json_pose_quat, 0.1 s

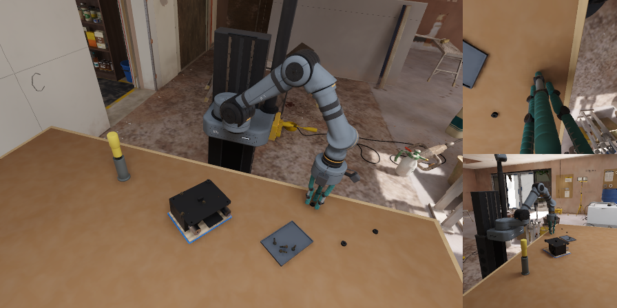R 331 417 19, 0 0 -100, -76 -64 0, 28. Base. Camera 999 224 704, -76 -16 -63, -26 96 8
{"arm": {"position": [0.331, 0.417, 0.019], "rotation": [0.000, -0.907, 0.422, 0.001], "gripper": 0.028}, "base": [0.000, 0.000, 0.000]}

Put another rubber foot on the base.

{"arm": {"position": [0.331, 0.417, 0.017]}}
